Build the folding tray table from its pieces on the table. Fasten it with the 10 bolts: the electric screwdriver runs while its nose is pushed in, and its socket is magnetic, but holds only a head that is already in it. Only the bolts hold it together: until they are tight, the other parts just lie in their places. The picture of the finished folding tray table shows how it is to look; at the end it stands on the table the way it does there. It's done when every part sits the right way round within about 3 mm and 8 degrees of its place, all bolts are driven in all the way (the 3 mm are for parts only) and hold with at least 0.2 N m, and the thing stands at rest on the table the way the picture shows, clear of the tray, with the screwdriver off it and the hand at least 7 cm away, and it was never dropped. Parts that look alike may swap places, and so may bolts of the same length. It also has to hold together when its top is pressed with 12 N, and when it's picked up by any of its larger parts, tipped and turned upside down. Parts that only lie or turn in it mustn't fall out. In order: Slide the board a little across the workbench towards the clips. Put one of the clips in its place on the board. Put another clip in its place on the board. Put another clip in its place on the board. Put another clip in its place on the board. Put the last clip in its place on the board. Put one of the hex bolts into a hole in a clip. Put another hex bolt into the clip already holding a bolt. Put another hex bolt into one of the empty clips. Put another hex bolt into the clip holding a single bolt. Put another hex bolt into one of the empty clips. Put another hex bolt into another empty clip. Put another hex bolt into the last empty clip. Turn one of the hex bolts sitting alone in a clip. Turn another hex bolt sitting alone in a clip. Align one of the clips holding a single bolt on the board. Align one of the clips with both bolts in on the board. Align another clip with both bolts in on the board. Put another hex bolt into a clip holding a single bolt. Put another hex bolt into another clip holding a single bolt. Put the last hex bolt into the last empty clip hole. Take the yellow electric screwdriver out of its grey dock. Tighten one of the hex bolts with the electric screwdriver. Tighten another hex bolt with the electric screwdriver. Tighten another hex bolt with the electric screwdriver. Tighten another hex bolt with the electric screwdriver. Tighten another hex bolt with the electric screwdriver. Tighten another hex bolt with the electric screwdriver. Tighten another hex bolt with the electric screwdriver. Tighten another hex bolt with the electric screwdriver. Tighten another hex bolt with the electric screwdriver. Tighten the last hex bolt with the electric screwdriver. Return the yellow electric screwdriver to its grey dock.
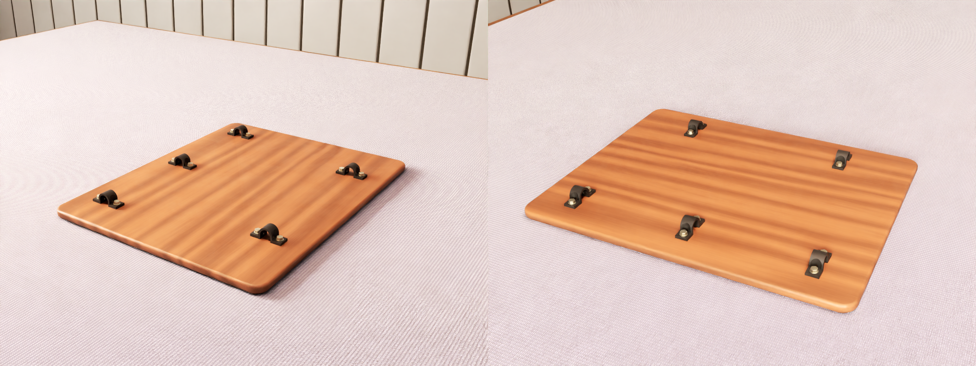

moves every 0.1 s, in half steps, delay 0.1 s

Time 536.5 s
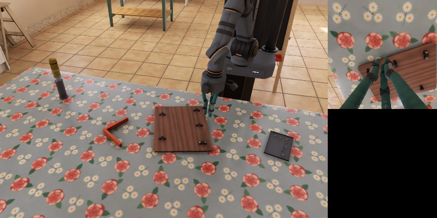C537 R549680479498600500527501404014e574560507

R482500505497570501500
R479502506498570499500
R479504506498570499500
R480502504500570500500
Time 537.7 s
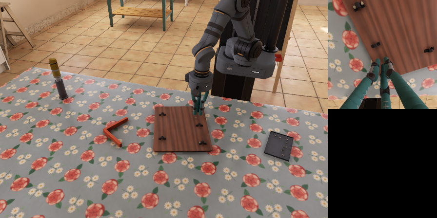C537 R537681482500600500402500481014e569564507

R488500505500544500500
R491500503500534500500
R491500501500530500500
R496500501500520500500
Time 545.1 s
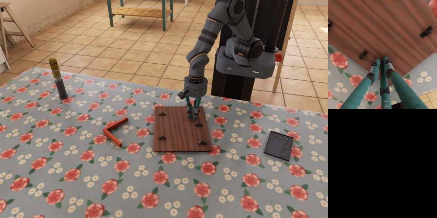C537 R533688483500600501400499507014e563568504

R500500500500500500493
hold
hold
hold
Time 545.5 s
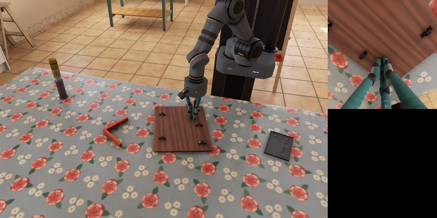C537 R533688483500600501400499507010e563568504

hold
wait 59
R500494500
R502482501
R502470501502494501500
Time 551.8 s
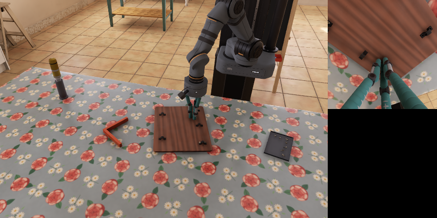C537 R533687483499600501400499507010e564567505

R504460501503478505500
R504462499504460508500
R504478499506446508500
R503492499509438511500
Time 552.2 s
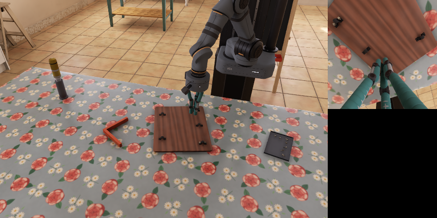C537 R534680483495600502401495485010e570563507

R501500498511434512500
R503500499513432511500
R503500499515434511500
R503500499515434511500
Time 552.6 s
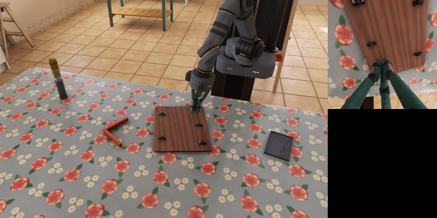C537 R534679483483598506425491435009e575563506

R503500499518434510500
R502500501520434509500
R502500501521434507500
R502500501523436507500
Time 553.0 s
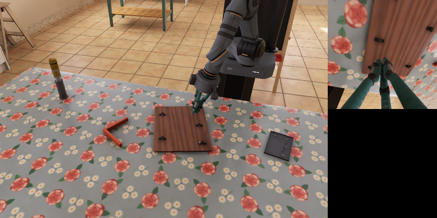C537 R535679483473596509466499406009e579562504

R504500501525436508500
R504500501527436508500
R502500501529436507500
R502500501530438505500
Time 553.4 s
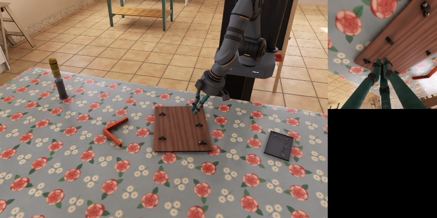C537 R535679483462592512514518403009e583563501

R503502499532440504500
R502502501534440504500
R503500499534440504500
R502500501536442505500
